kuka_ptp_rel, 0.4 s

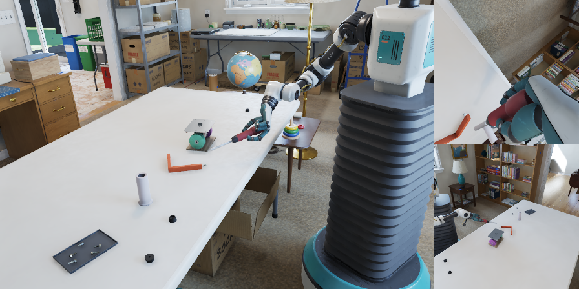R joints -22 43 124 35 -40 -105, 434 -343 112, 90 -28 -32, 5 82 -57, 23, tips 16 31 124, 24 68 125, 7 70 125, -10 43 56, -22 42 51. Torso joints 357. Base. Camera 1283 646 682, -52 -74 -43, -80 59 -4

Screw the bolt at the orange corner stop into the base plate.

PTP_REL {A1 0.09, A2 -1.38, A3 -1.14, A4 0.47, A5 0.40, A6 -2.03}
GRIP(8.2)
